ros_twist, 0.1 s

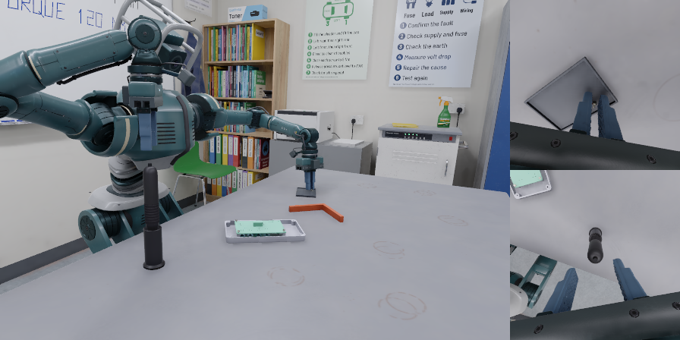R 329 -328 279, -1 0 -100, 58 -81 -1, 52. L 421 453 20, 10 -5 -99, 49 87 0, 10. Base. Camera 856 -839 379, -46 86 -22, 88 48 2

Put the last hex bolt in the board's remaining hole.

right_twist: {linear: {x: 0.000, y: 0.000, z: 0.000}, angular: {x: 0.00, y: 0.00, z: 0.00}}
right_gripper: {position: 0.052}
left_twist: {linear: {x: -0.002, y: -0.003, z: -0.005}, angular: {x: 0.00, y: 0.00, z: 0.00}}
left_gripper: {position: 0.010}
cmd_vel: {linear: {x: 0.000, y: 0.000}, angular: {z: 0.00}}
